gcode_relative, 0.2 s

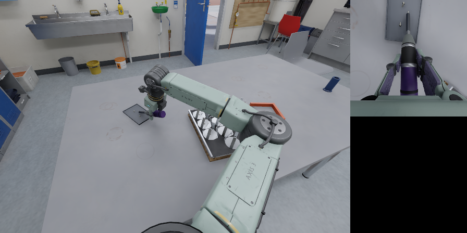R 795 71 61, 31 14 -94, 76 -63 16, 32. Base. Camera 239 -4 543, 74 -3 -67, -4 -100 0

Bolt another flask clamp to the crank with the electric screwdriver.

G91 G1 X3.3 Y3.8 Z-0.3 A0.0 B0.0 C0.0 S20.1
